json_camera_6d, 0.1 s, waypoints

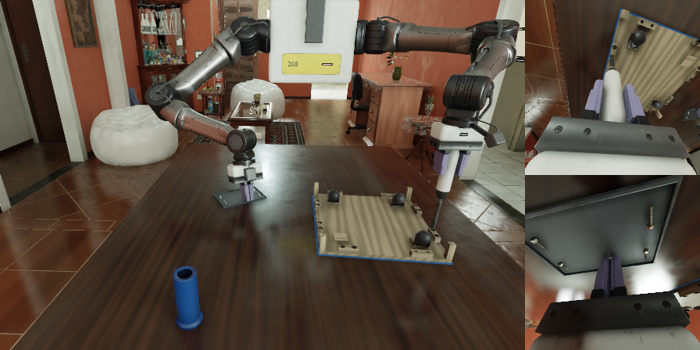R -46 66 994, 10 98 19, 89 -17 42, 2. L 437 -17 750, -2 93 36, -100 -2 1, 30. Base. Camera 466, 1 -92 -39
{"right": {"position": [-0.046, 0.066, 0.994], "rotation": [-0.443, -0.131, 0.887, 0.891, -0.171, 0.420], "gripper": 0.002}, "left": {"position": [0.437, -0.017, 0.750], "rotation": [-0.012, 0.360, -0.933, -1.000, -0.019, 0.005], "gripper": 0.030}, "base": [0.000, 0.000, 0.000]}

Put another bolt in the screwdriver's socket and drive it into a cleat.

{"right": {"position": [-0.046, 0.065, 0.994], "rotation": [-0.451, -0.129, 0.883, 0.887, -0.173, 0.427], "gripper": 0.000}, "left": {"position": [0.437, -0.017, 0.750], "rotation": [-0.016, 0.363, -0.932, -1.000, -0.022, 0.009], "gripper": 0.001}, "base": [0.000, 0.000, 0.000]}
